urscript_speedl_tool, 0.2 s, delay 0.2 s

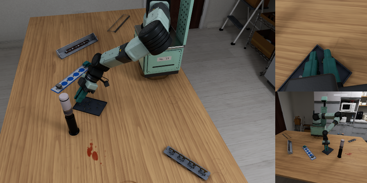R -282 813 781, -55 77 -33, -51 0 86, 13. Camera 859, 1 70 72, 100 -2 0

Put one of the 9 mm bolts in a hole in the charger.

speedl(in_tool([-0.022, 0.001, 0.022, 0.01, 0.07, 0.01]), a=5)
rq_move(220)
